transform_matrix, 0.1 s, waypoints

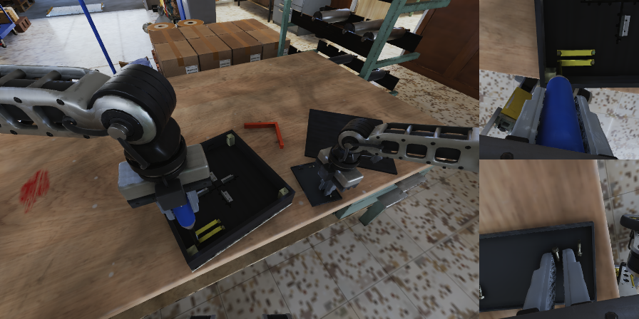R 445 -259 775, 0 0 -100, -94 -35 0, 10. L 292 97 954, 0 0 -100, 33 -94 0, 31. Base. Head -1 48. Camera 119 -1 1275, 67 -1 -75, -1 -100 0
right matrix: 0.346 -0.938 0.002 0.445 -0.938 -0.346 0.002 -0.259 -0.001 -0.003 -1.000 0.775; gripper: 0.010
left matrix: 0.942 0.335 -0.002 0.292 0.335 -0.942 0.002 0.097 -0.001 -0.002 -1.000 0.954; gripper: 0.031
base: 0.000 0.000 0.000
head: -0.014 0.842

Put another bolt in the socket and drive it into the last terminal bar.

right matrix: 0.358 -0.934 0.002 0.446 -0.934 -0.358 0.008 -0.259 -0.007 -0.004 -1.000 0.774
left matrix: 0.942 0.336 -0.004 0.292 0.336 -0.942 0.004 0.097 -0.002 -0.005 -1.000 0.954; gripper: 0.000
head: -0.027 0.843
